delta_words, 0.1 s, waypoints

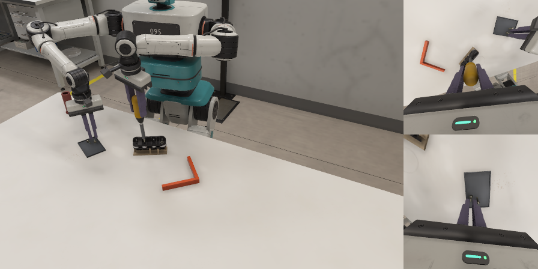R -462 766 1060, 0 100 0, -91 0 -41, 9. L -233 589 960, -1 99 14, -78 -10 62, 36. Base. Camera 799, -1 59 81, 100 2 0

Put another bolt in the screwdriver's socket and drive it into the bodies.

R down 1 tipaway 0 open 1 L up 2 away 1 tipleft 1 close 36 B500500500
